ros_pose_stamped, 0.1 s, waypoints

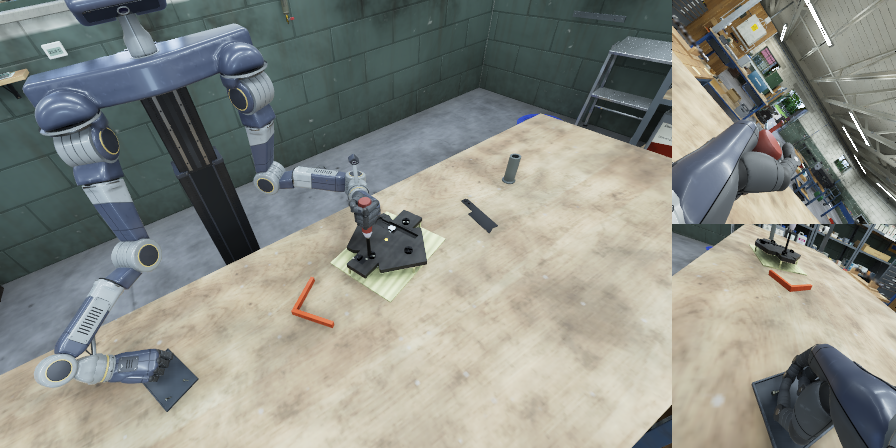R 386 -317 12, -26 15 -95, 39 92 4, 0, tips 18 40 106, 20 50 107, 7 45 62, -10 43 56, -22 42 51. L 466 275 265, 45 -88 15, -88 -47 -10, 0, tips 36 -63 102, 19 -35 72, 5 -34 70, -9 -31 65, -22 -30 63. Base. Camera 1007 -14 829, -67 30 -68, 51 85 -12
right_pose: {position: {x: 0.3862, y: -0.3166, z: 0.0116}, orientation: {x: -0.195, y: -0.969, z: -0.050, w: 0.144}}
right_gripper: {position: 0.0000}
right_thumb: {thumb_x: 0.0176, thumb_y: 0.0399, thumb_z: 0.1059}
right_index: {index_x: 0.0201, index_y: 0.0504, index_z: 0.1071}
right_middle: {middle_x: 0.0066, middle_y: 0.0451, middle_z: 0.0625}
right_ring: {ring_x: -0.0097, ring_y: 0.0428, ring_z: 0.0557}
right_little: {little_x: -0.0218, little_y: 0.0415, little_z: 0.0506}
left_pose: {position: {x: 0.4664, y: 0.2751, z: 0.2649}, orientation: {x: 0.539, y: -0.367, z: 0.667, w: 0.360}}
left_gripper: {position: 0.0000}
left_thumb: {thumb_x: 0.0358, thumb_y: -0.0629, thumb_z: 0.1025}
left_index: {index_x: 0.0195, index_y: -0.0348, index_z: 0.0715}
left_middle: {middle_x: 0.0054, middle_y: -0.0336, middle_z: 0.0704}
left_ring: {ring_x: -0.0091, ring_y: -0.0306, ring_z: 0.0650}
left_little: {little_x: -0.0216, little_y: -0.0299, little_z: 0.0625}
base: {forward: 0.0000, left: 0.0000, turn_left: 0.000}

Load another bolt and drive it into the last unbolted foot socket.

right_pose: {position: {x: 0.3864, y: -0.3163, z: 0.0109}, orientation: {x: -0.199, y: -0.968, z: -0.053, w: 0.140}}
right_thumb: {thumb_x: 0.0185, thumb_y: 0.0450, thumb_z: 0.1038}
right_index: {index_x: 0.0200, index_y: 0.0465, index_z: 0.1051}
right_middle: {middle_x: 0.0066, middle_y: 0.0444, middle_z: 0.0631}
right_ring: {ring_x: -0.0099, ring_y: 0.0420, ring_z: 0.0561}
right_little: {little_x: -0.0214, little_y: 0.0413, little_z: 0.0507}
left_pose: {position: {x: 0.4664, y: 0.2744, z: 0.2609}, orientation: {x: 0.535, y: -0.363, z: 0.670, w: 0.365}}
left_gripper: {position: 0.0005}
left_thumb: {thumb_x: 0.0342, thumb_y: -0.0654, thumb_z: 0.1013}
left_index: {index_x: 0.0211, index_y: -0.0439, index_z: 0.0562}
left_middle: {middle_x: 0.0055, middle_y: -0.0466, middle_z: 0.0596}
left_ring: {ring_x: -0.0102, ring_y: -0.0435, ring_z: 0.0532}
left_little: {little_x: -0.0225, little_y: -0.0389, little_z: 0.0476}
base: {forward: 0.0007, left: 0.0006, turn_left: 0.000}
